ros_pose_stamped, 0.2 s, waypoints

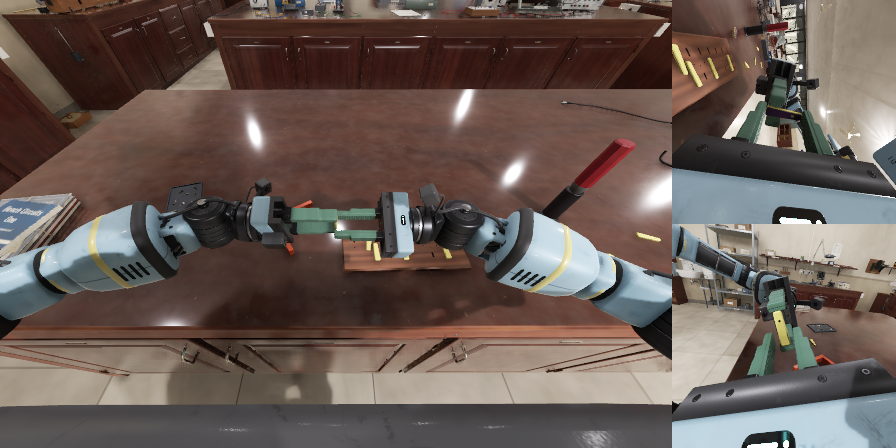R 472 -8 178, 1 100 0, 94 -1 34, 26. L 469 9 190, 0 -100 0, -34 0 94, 48. Base. Head 0 50. Camera 207 0 497, 64 0 -77, 0 -100 0
right_pose: {position: {x: 0.4722, y: -0.0077, z: 0.1780}, orientation: {x: -0.408, y: -0.577, z: -0.580, w: 0.405}}
right_gripper: {position: 0.0262}
left_pose: {position: {x: 0.4692, y: 0.0094, z: 0.1901}, orientation: {x: 0.696, y: -0.123, z: 0.122, w: 0.697}}
left_gripper: {position: 0.0485}
base: {forward: 0.0000, left: 0.0000, turn_left: 0.000}
head: {pan: -0.002, tilt: 0.873}

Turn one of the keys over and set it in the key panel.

right_gripper: {position: 0.0223}
left_pose: {position: {x: 0.4691, y: 0.0096, z: 0.1901}, orientation: {x: 0.696, y: -0.123, z: 0.122, w: 0.697}}
left_gripper: {position: 0.0435}
